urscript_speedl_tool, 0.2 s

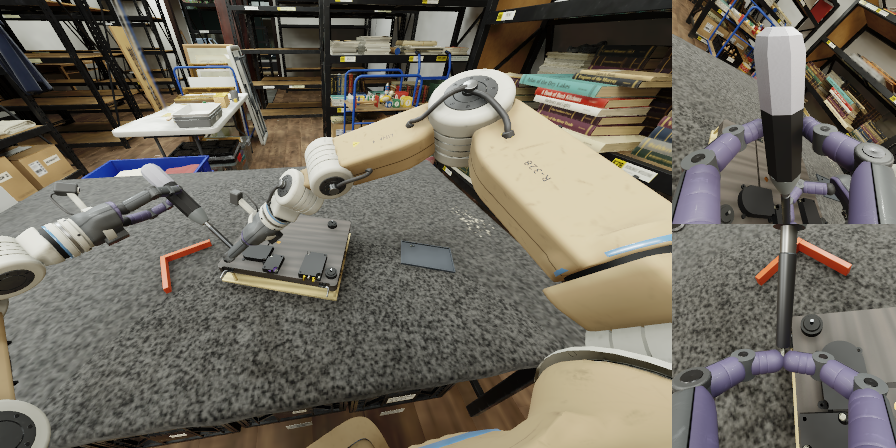R -229 372 357, -71 70 7, 25 15 96, 0, tips 0 -8 130, 0 7 130. L -339 251 400, 50 5 86, 61 -72 -31, 25, tips 0 20 145, 0 -21 146. Base. Head -28 39. Camera 1261, 0 63 77, 100 0 0

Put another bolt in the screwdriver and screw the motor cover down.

speedl(in_tool([0.005, -0.001, 0.001, 0.00, 0.00, 0.00]), a=5) # right
rq_move(244) # right
set_thumb([0.000, -0.006, 0.000]) # right
set_index([0.000, 0.007, 0.000]) # right
speedl(in_tool([0.000, 0.000, 0.000, 0.00, 0.00, 0.00]), a=5) # left
rq_move(233) # left
set_thumb([0.000, 0.000, 0.000]) # left
set_index([0.000, 0.000, 0.000]) # left
set_base([0.000, 0.000, 0.00])
set_head([0.00, 0.00])
